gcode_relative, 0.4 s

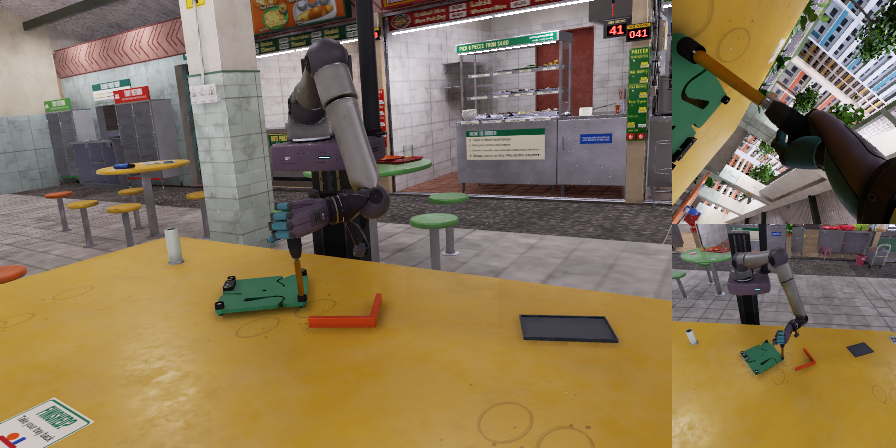R 546 128 174, 2 -100 -9, 100 3 -3, 0, tips 35 64 102, 20 39 66, 5 39 66, -10 35 61, -23 36 56. Base. Camera 1481 742 421, -88 -42 -22, -41 91 -8

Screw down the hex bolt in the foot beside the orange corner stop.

G91 G1 X0.2 Y0.3 Z0.4
M100 (index) -0.3 0.2 -1.3
M100 (middle) 0.7 -0.9 -0.9
M100 (little) 0.0 0.0 0.6
